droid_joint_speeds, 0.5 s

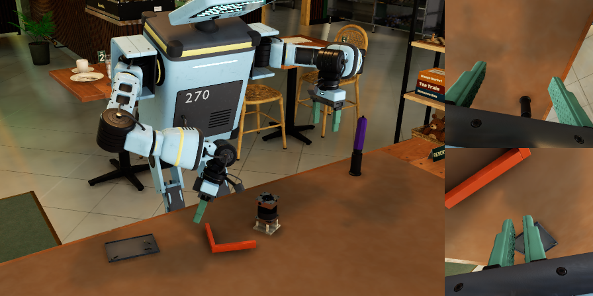R joints 93 36 -100 104 64 -99 18, 438 -240 88, 1 -43 -90, 81 -53 26, 12. L joints 103 51 -73 114 91 -103 -27, 438 238 287, 0 0 -100, -100 0 0, 80. Torso joints 465. Camera 1559 -826 870, -78 47 -40, 52 86 -1

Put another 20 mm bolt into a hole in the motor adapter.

[0.08, -0.03, -0.45, -0.40, 0.21, -0.16, -0.71, 0.86, 0.00, 0.00, 0.00, 0.00, 0.00, 0.00, 0.00, 0.27, -0.001]
